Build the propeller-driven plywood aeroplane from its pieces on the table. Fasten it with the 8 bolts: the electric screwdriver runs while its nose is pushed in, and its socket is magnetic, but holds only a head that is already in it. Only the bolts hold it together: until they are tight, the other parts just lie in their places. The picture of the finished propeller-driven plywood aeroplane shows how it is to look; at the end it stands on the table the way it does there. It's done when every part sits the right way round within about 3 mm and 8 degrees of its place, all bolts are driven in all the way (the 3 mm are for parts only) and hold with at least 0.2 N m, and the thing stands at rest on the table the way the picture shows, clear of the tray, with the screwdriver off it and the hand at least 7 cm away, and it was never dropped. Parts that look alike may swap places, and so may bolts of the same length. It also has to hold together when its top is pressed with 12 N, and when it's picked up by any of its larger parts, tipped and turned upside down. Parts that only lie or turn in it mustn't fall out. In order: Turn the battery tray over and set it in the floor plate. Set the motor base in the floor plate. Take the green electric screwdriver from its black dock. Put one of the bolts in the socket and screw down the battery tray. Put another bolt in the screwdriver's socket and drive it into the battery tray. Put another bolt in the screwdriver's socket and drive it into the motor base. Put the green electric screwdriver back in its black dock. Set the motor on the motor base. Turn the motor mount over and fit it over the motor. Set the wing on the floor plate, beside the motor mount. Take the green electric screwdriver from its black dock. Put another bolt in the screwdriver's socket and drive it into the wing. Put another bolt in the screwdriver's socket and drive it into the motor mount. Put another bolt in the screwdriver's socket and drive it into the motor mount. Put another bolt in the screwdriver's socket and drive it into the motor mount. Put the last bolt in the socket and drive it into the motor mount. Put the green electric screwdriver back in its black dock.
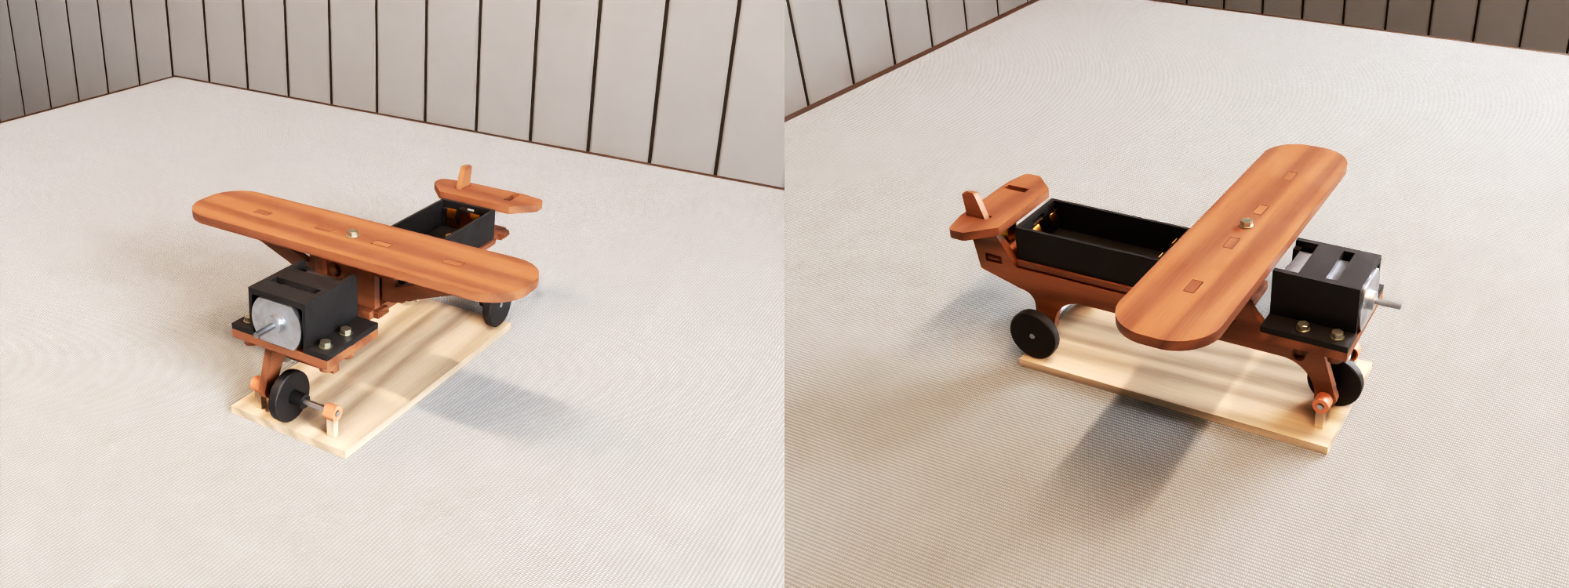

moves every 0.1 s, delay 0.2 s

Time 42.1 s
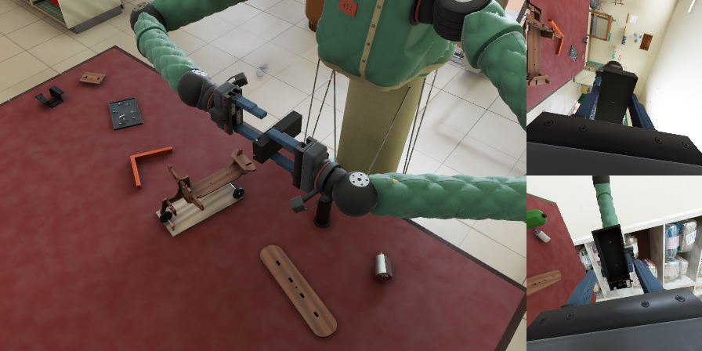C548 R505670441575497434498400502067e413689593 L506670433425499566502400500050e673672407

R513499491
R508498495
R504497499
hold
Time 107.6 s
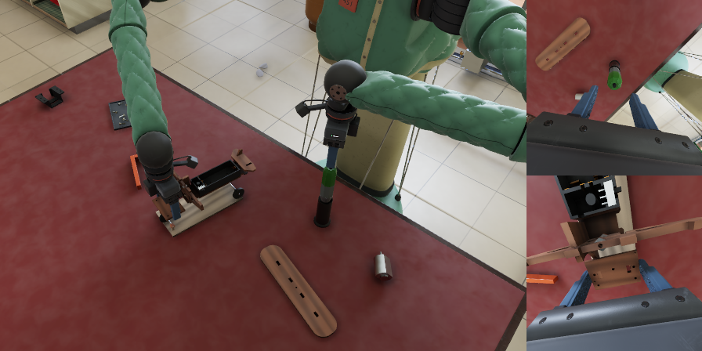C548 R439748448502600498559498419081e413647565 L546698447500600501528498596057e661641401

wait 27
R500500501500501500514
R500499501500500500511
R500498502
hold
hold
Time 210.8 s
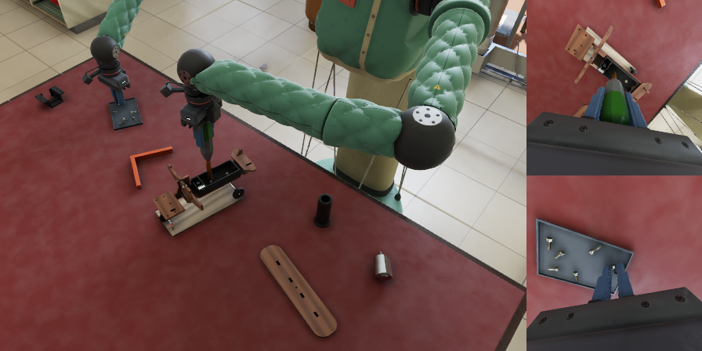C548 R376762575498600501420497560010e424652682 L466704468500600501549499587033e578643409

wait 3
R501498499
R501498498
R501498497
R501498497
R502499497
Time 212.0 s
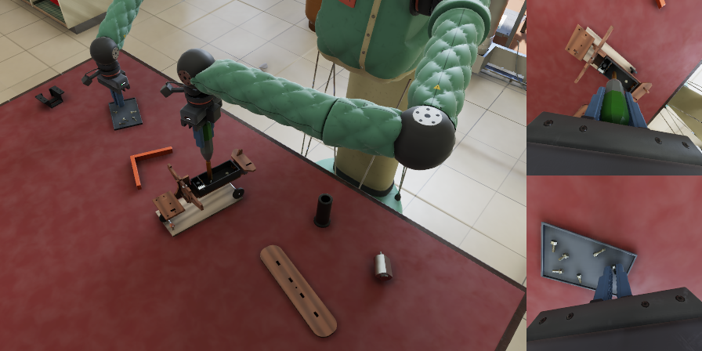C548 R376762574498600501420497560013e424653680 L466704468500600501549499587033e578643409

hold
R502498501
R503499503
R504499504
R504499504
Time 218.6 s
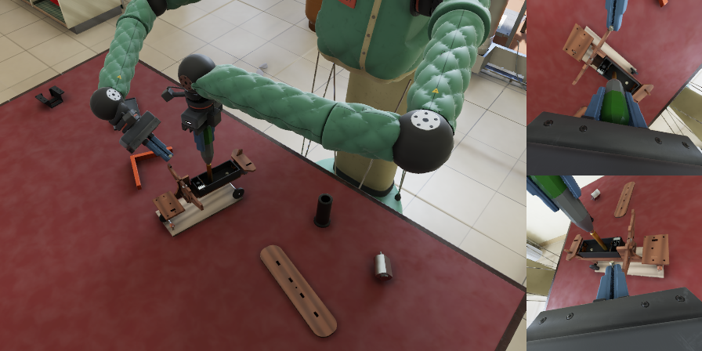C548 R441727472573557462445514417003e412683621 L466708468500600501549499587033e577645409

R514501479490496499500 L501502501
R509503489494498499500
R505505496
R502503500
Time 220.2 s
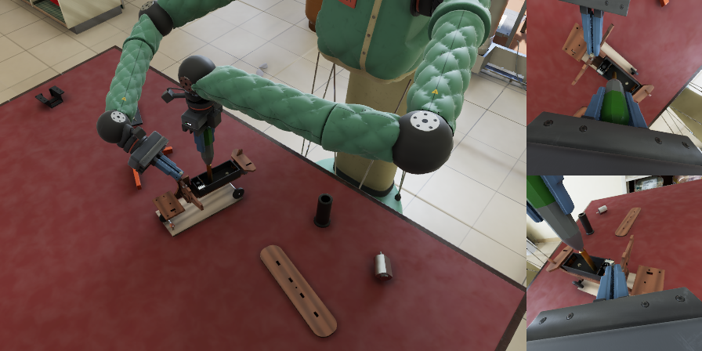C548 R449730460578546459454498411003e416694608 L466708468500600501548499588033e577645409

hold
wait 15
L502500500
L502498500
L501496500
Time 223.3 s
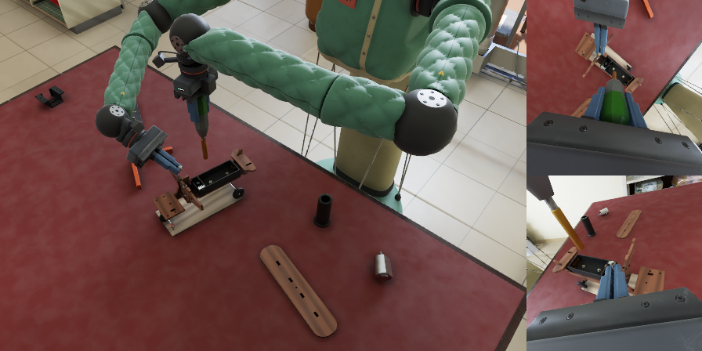C548 R448725463579545458454498411003e416693611 L464684470500600501549499587033e575633410

R493502538495501492500 L473494536
R495504540495501491500 L473495537
R495503540496502491500 L475496534
R495501539496501491500 L478498530
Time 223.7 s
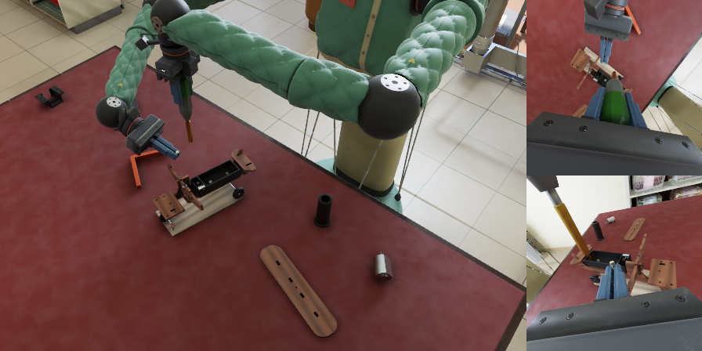C548 R445726477582533454452498412003e417694625 L452681484501600501549499587033e561631418

R494501534496501492500 L483501523
R495503529496501493500 L487503515
R497501520497500495500 L493504507
R499499512 L499503503
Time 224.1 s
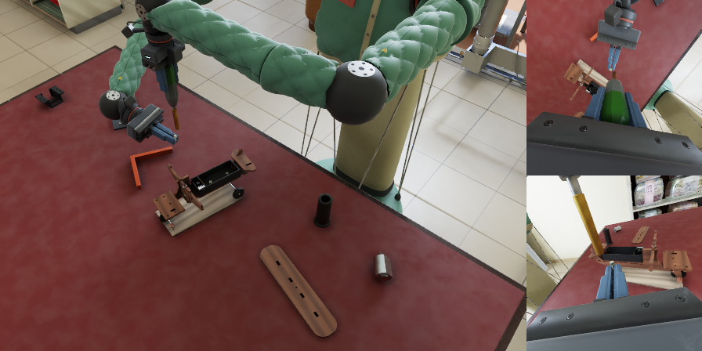C548 R442727494585520450450499414003e420696641 L442682496501600501549499587033e548630427

R501498505500500499500 L502501501
hold
hold
hold
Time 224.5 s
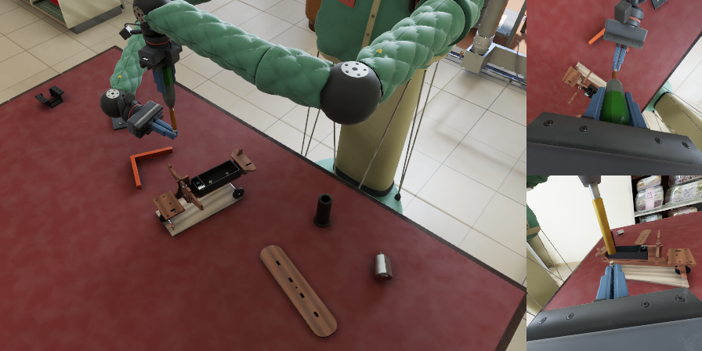C548 R441727498585515450449499414003e422696647 L440684497500600501549499587033e546632428

R501499500
hold
hold
hold
hold
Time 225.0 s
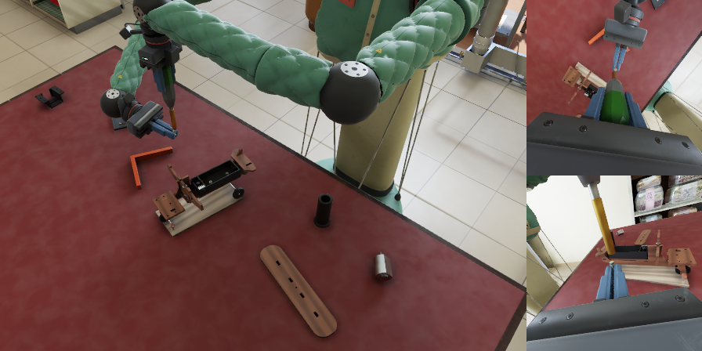C548 R440727498585515450449499414003e422696647 L440684497500600501549499587033e546632428

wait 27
R502498500
R502496498
R503495496499500501500e498502491
R504494496 Le496501503
R504493497499500500500
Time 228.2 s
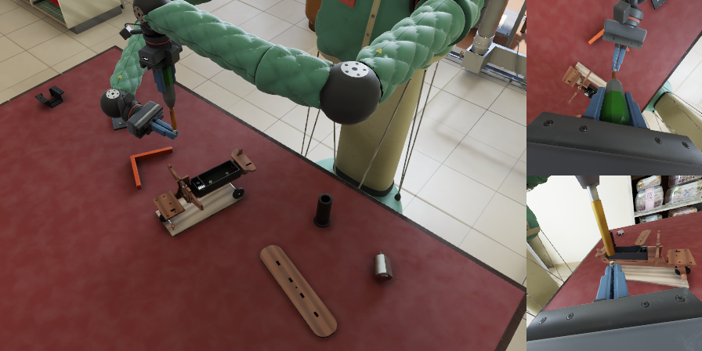C548 R441727498585515450449499414003e422696646 L441684497500600501549499587033e546632428

R503493498
R503496499
hold
hold
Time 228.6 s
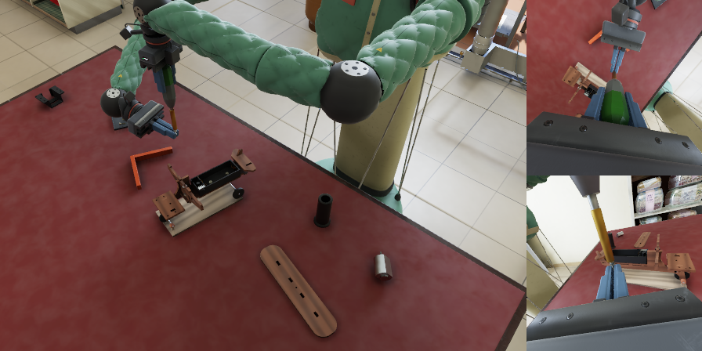C548 R442725496585515450449498414003e422695645 L441684497500600501549499587033e546631428

R501498500
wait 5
R501497500
R501496500
hold
R502497501
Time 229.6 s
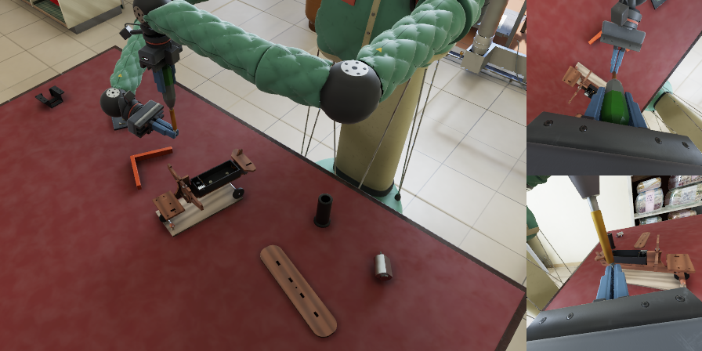C548 R442724496585514450449498414003e422694645 L440684497500600501549499587033e546631428

hold
R501497502
R500497501
hold
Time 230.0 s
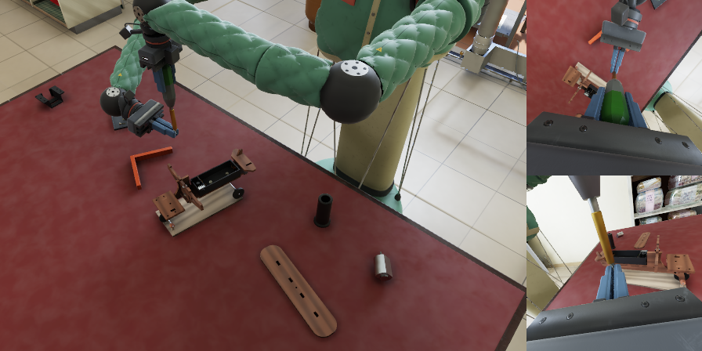C548 R442724496585515450449498414003e422694646 L441684497500600501549499587033e546631428

R501497498
R502497498
R503497500
R503497502
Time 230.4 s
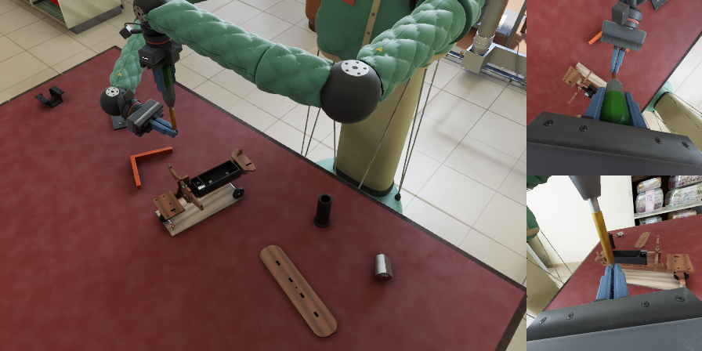C548 R441724496585515450450498414003e421694645 L440684497500600501549499587033e546631428

R501496502
R500496501 L501498500500494501500
R500496500 L502499500500475500500
R501496499 L502500500500458500500
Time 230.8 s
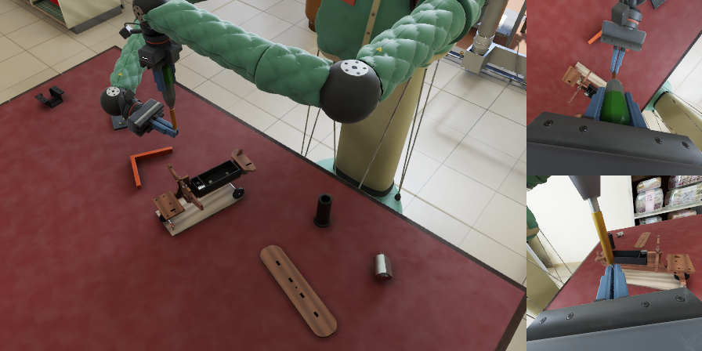C548 R442724497585515450449498414003e422694646 L440684497500600501549499587033e546631428

L503499500500451500500
R501496500 L503499499500449500500
L503499499500450500500
L503498499501458499500
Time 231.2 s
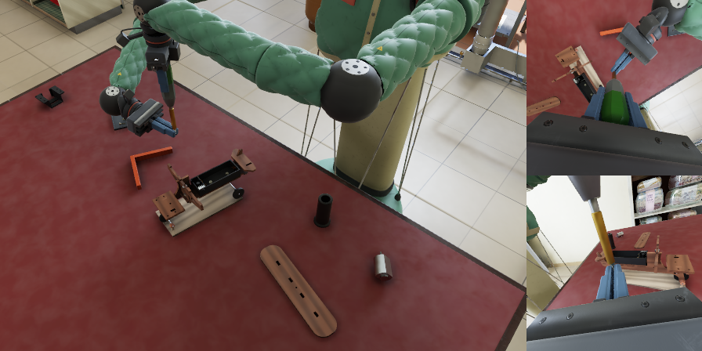C548 R442723496585515450450498414003e421694646 L441683498499600501497499600033e546630428

L503498500500482499500
R500497500 L503499500500505499500
L502499501500512499500
L502499501500510499500
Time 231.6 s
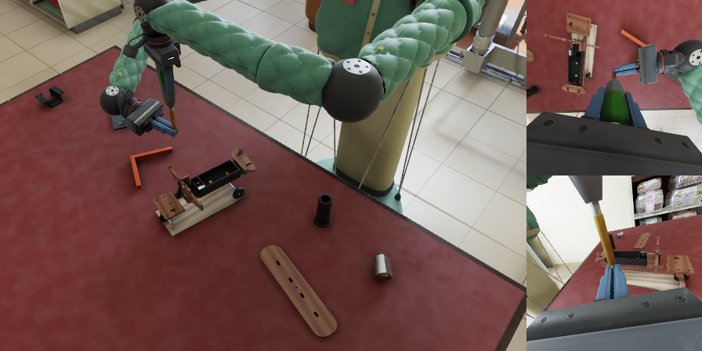C548 R442723496585515450450498414003e421694646 L441684498497600500445498584033e547630428

hold
L503499500500502499500
hold
hold
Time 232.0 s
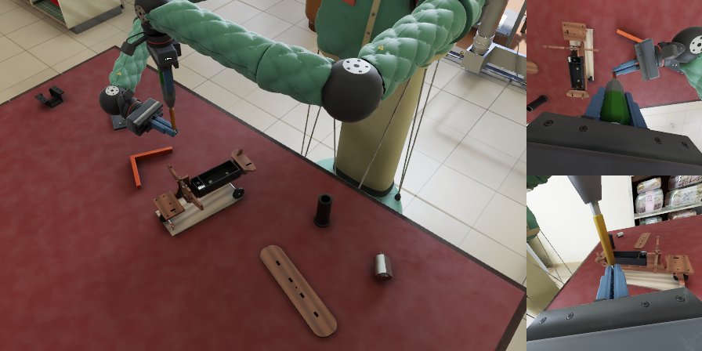C548 R441723496585515450450498414003e421694646 L441684498497600500456499590033e546630428

hold
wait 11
R501498501499500500514
R501498501499500500509
hold
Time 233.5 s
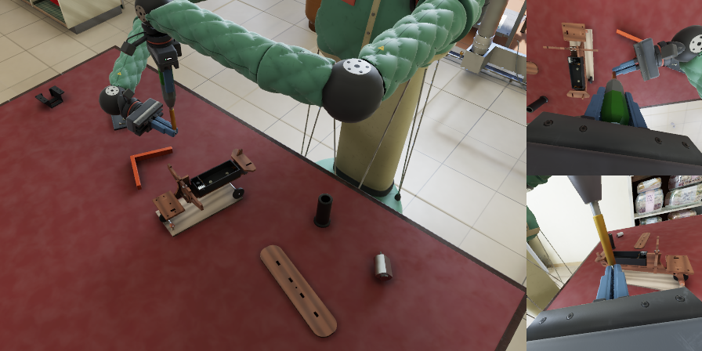C548 R441723496585515450450498414003e421694646 L441684498497600500457499590033e547630428

hold
hold
hold
hold
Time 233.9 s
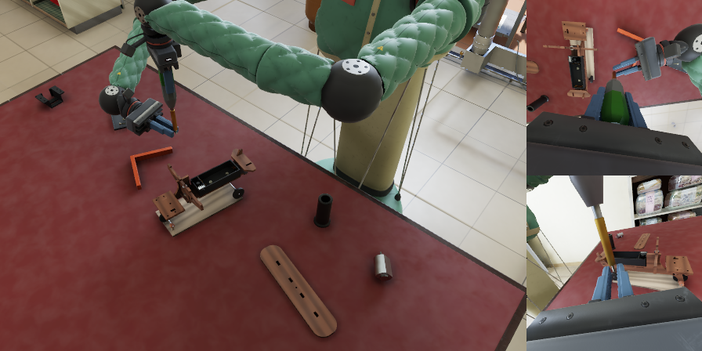C548 R441723496585514450450497414012e421694646 L441684498498600500457499590033e546630428

R499498502
R495497504 L502497499500501500500
R489496508 L501497494500503500500
R485496510 L500497488500507500500
R484496511 L500499478500513500500
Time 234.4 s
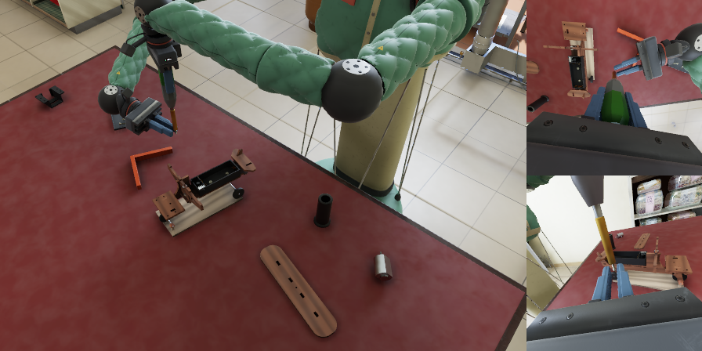C548 R440722497585514450450497414012e421694646 L442684497498600500458499591033e546630428

R486496510 L500501470500518500500
R489496508 L500501462501521500500
R494497504 L500500460500523500500
R498498502 L500501459500523500500
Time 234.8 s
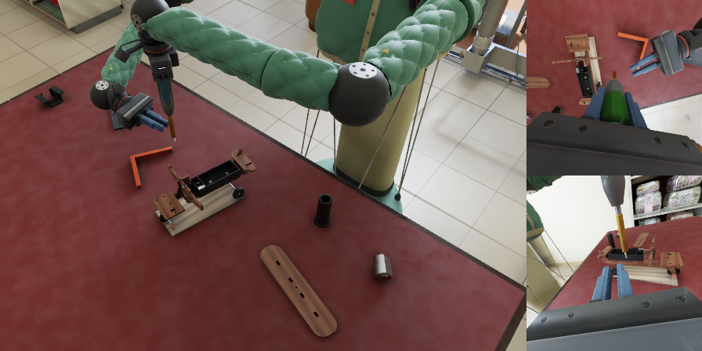C548 R432721502585514450450497414012e421691649 L441685486499600501480499598033e552632424

L501501460500523500500
L502501461500523500500
L502502462500523500500
R502498500 L502506465500520500500
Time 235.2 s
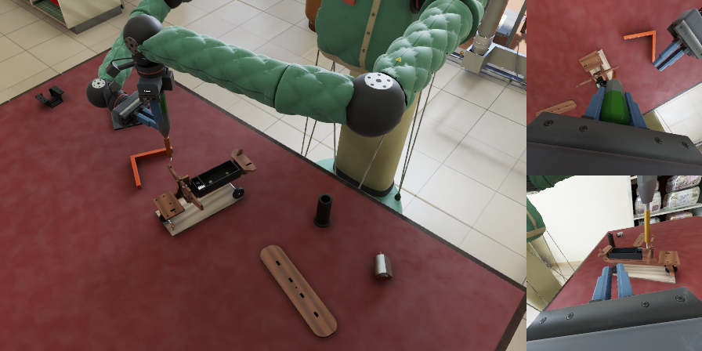C548 R431721503585514450450497414012e421691649 L440686470500600502511498599033e557633420

L501512469500517501500
L500518476500513501500
L501520484500509500500
L502518492499505500500
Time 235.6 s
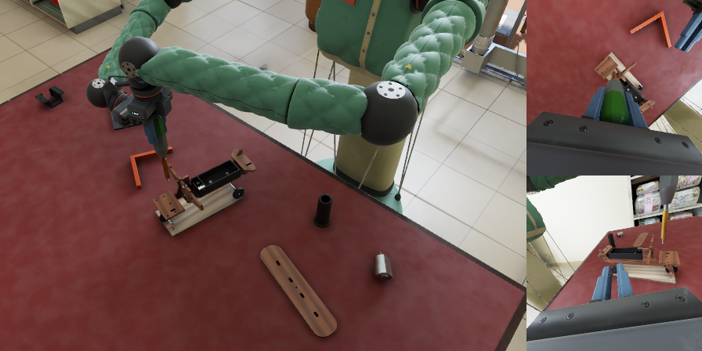C548 R431721503585514450450497414012e421691649 L440691454500600502541498591033e561635417

L503515496
L503510499500501500500
L503505500
L503501500
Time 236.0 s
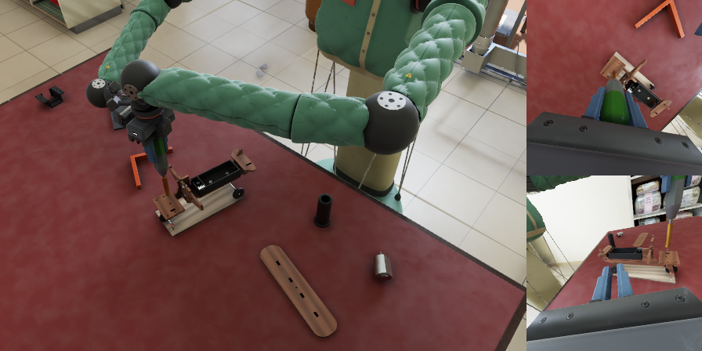C548 R431721503585514450450497414012e421691650 L440700449500600501549499587033e563640416

hold
hold
L501497501
hold
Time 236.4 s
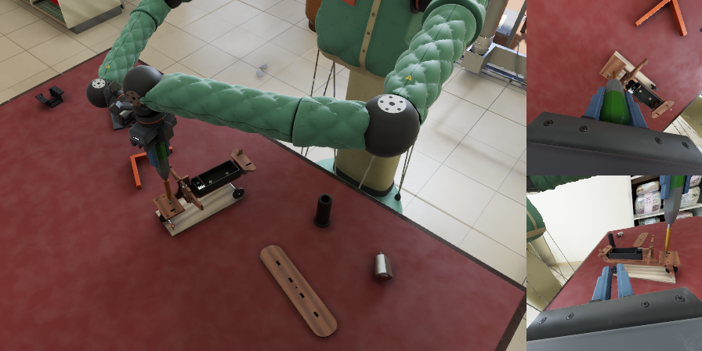C548 R431721503585514450450497414012e421691649 L441702449501600501549498587033e563641416

hold
hold
hold
hold
hold
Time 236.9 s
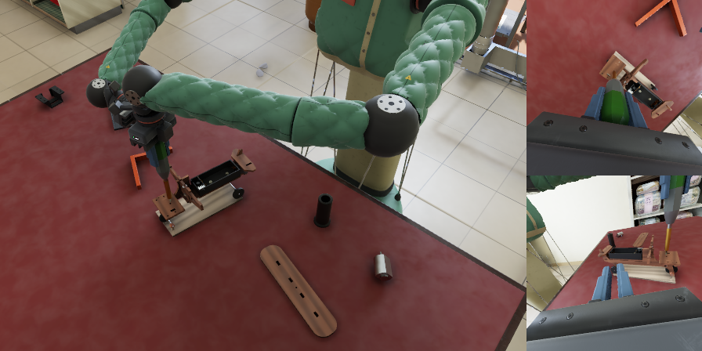C548 R431721503585514450450497414012e421691649 L440702449501600501549498587033e563641416

hold
hold
hold
hold
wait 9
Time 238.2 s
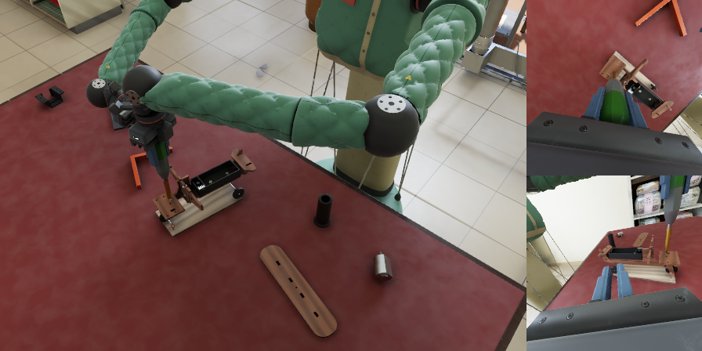C548 R431721503585514450450497414012e421691649 L440702449501600501549498587033e563641416

hold
hold
hold
hold
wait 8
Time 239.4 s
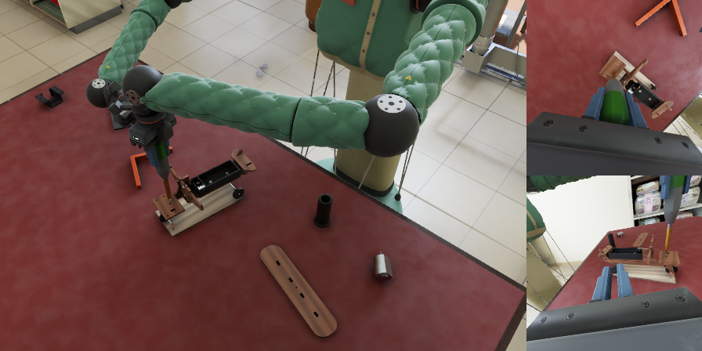C548 R431721503585514450450497414012e421691649 L440702449501600501549498587033e563641416

hold
hold
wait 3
L500499500
L500500500
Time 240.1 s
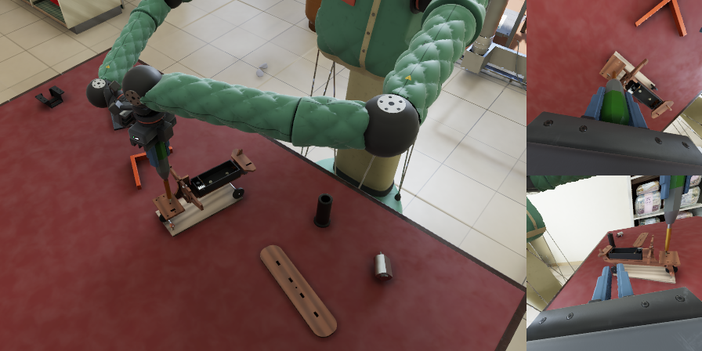C548 R431721503585514450450497414012e421691649 L440702449501600501549498587033e563641416

L501501501
L501500501
L501499500
L502499500
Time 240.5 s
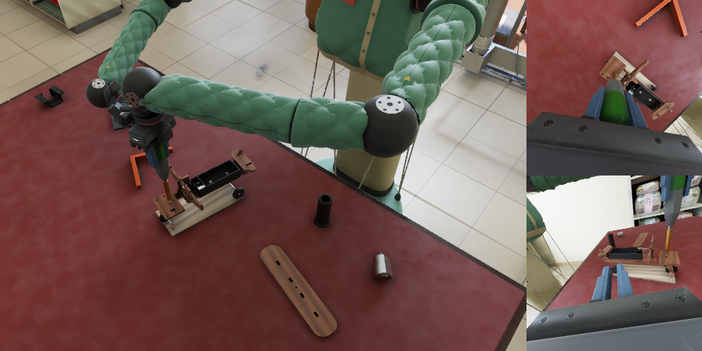C548 R431721503585514450450497414012e421691649 L440703449501600502549498587033e563642417

L502499500
L501498500
L501498500
L501499500
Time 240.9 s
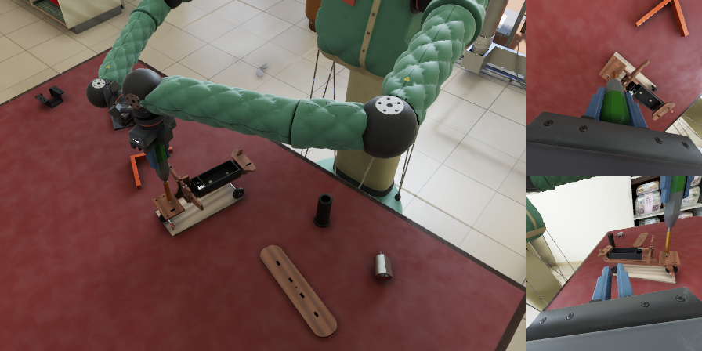C548 R431721503585514450450497414012e421691649 L440704449501600501549498587033e563642417

hold
L502499500
L502498500
hold
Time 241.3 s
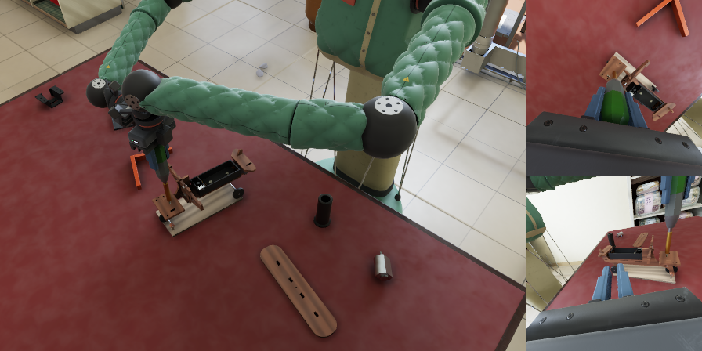C548 R431721503585514450450497414012e421691649 L440705449501600501549498587033e562643417

hold
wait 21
R502498498
R503498495501500500500 L502499501
R506498488501500501503 L502500500
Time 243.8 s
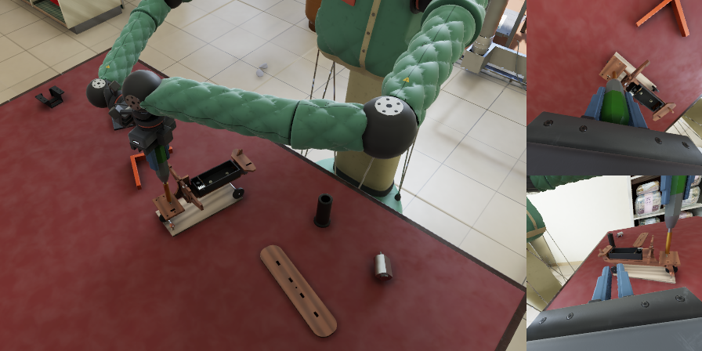C548 R431721503585514450450497414012e421691649 L440705449501600501549498587033e562643417

R511499478502500503500 L502501500
R514500470502499504495e495508467 L502502500
R515500466502499504500 L502502500
R515501465503499504492 L502501500
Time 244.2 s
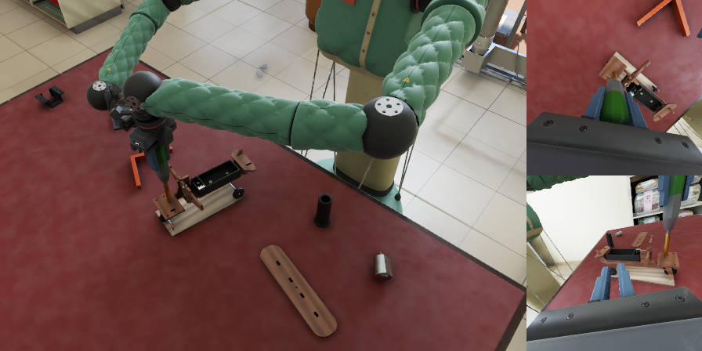C548 R433721497585517450450498414015e421692645 L440706449501600501549498587033e563643417

R516501466503499505500 L501502500
R517502466503499505495 L501503501
R516502465502499504500 L501503501
R515502464502499504500
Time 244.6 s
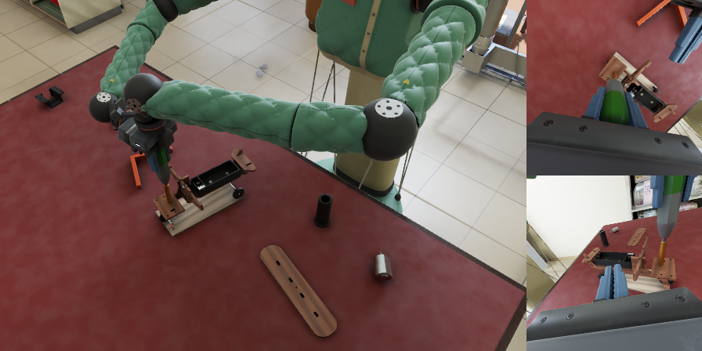C548 R439722482585524453452498412003e419695631 L440707449501600502549498587033e562644417

R514503467503499505500e499502460
R511503472502500504500 L502502501
R509504480501500503500
R506505488501500502500 L502502501
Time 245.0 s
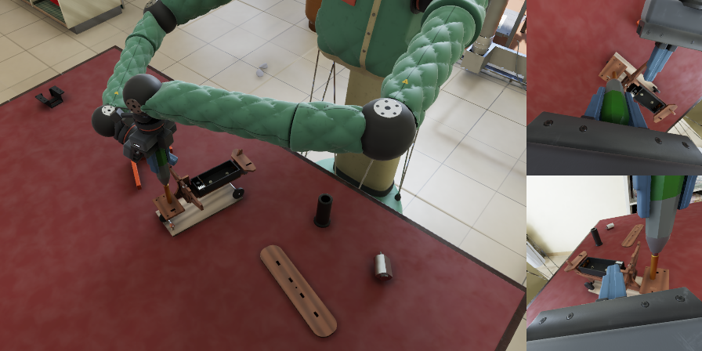C548 R446724467584531456454499411000e418697616 L440707449501600502549498587033e562644417

R503505495
R501504499
R501503500 L502502500
R501502500
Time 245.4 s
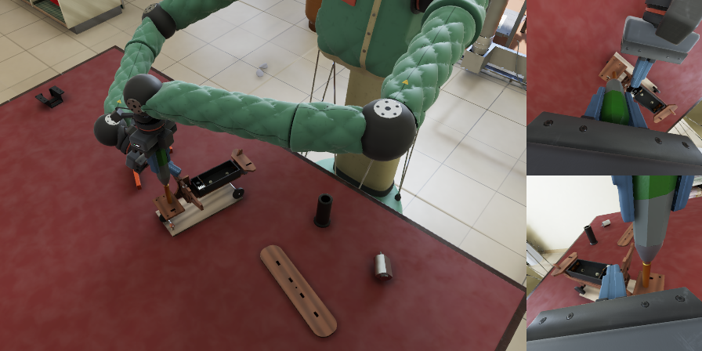C548 R448727460583534456454499411000e419697609 L440708449501600501549498587033e562644417

L502503500
R502500501
L502502501
hold
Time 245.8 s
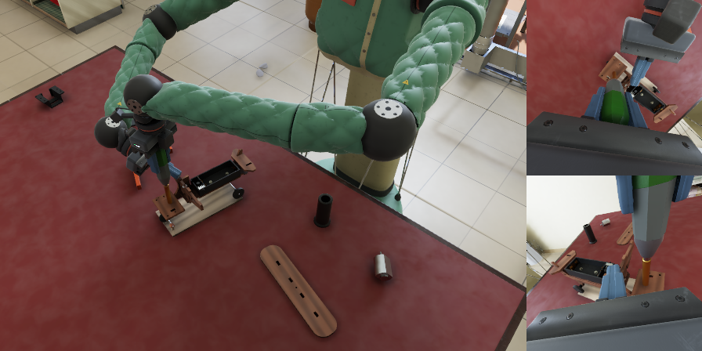C548 R448729460583534456454499411000e419698609 L440708449501600502549498587033e562644417

hold
hold
L502502500
hold
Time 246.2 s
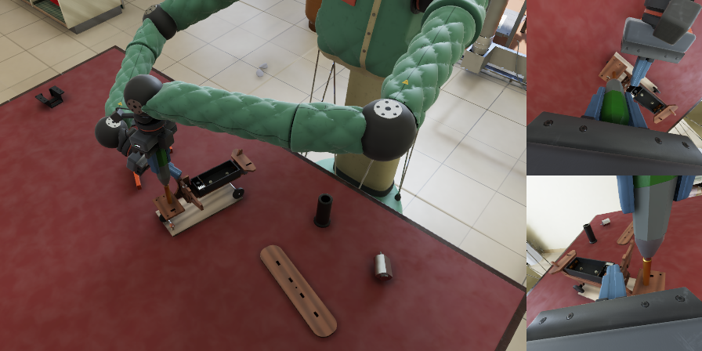C548 R448729460583534456454499411000e419698609 L440708449501600501549499587033e562644417

L502502501
hold
L502502500
L502503500
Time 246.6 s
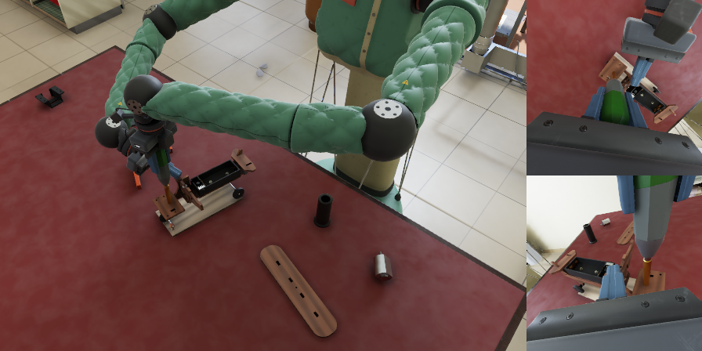C548 R448729460583534456454499411000e419698609 L440708449501600501549499587033e562644417

hold
hold
hold
hold
